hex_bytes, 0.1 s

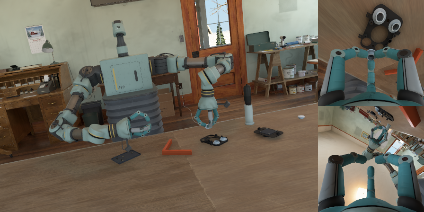R -91 346 1079, 99 0 13, -13 0 99, 23, tips 0 -20 133, 16 9 132, -17 10 132. L 170 429 1161, -10 99 -2, 5 -1 -100, 17, tips 0 17 132, 14 -8 132, -14 -8 132. Base. Camera 1247, -4 24 97, 99 15 0

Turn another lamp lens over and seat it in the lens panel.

800800800800800800D6E8008008008008008008008008008028078647EB824800E5F800800800800800800800800800800800800
